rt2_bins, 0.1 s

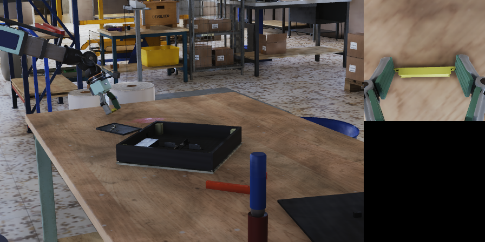R 679 -72 14, 35 -31 -88, -67 -74 0, 77. Base. Camera 24 -2450 583, 36 90 -25, 92 -38 -2

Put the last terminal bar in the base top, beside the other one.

0 128 128 128 137 138 127 78 128 128 128
